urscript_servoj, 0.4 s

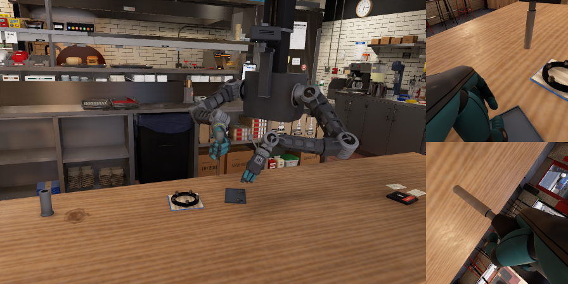R joints 68 8 -71 73 31 -41 -62, 721 109 251, 96 -3 -26, -8 92 -38, 0, tips 37 65 102, 20 36 71, 5 37 70, -9 33 65. L joints 31 48 -50 116 26 -67 91, 535 154 94, 12 -45 -89, -91 -41 8, 4, tips 18 -33 107, 18 -61 108, 6 -43 74, -10 -40 66. Torso joints 324. Base. Camera 1647 820 623, -77 -58 -27, -61 79 3
servoj([1.1783, 0.1408, -1.2345, 1.2791, 0.5423, -0.7069, -1.0865]) # right
rq_move(255) # right
set_thumb([0.037, 0.065, 0.102]) # right
set_index([0.020, 0.036, 0.071]) # right
set_middle([0.005, 0.037, 0.070]) # right
set_ring([-0.009, 0.033, 0.065]) # right
servoj([0.5458, 0.8414, -0.8750, 2.0296, 0.4481, -1.1701, 1.5922]) # left
rq_move(243) # left
set_thumb([0.018, -0.033, 0.107]) # left
set_index([0.018, -0.061, 0.108]) # left
set_middle([0.006, -0.043, 0.074]) # left
set_ring([-0.010, -0.040, 0.066]) # left
set_torso([0.324])
set_base([0.000, 0.000, 0.0000])

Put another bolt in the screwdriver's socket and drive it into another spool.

servoj([1.1811, 0.1405, -1.2339, 1.2783, 0.5511, -0.7104, -1.0897]) # right
set_thumb([0.034, 0.074, 0.097]) # right
set_index([0.022, 0.045, 0.055]) # right
set_middle([0.007, 0.043, 0.050]) # right
set_ring([-0.009, 0.041, 0.046]) # right
servoj([0.5482, 0.6954, -0.9683, 2.0593, 0.2108, -1.5419, 1.8314]) # left
rq_move(244) # left
set_index([0.018, -0.060, 0.107]) # left
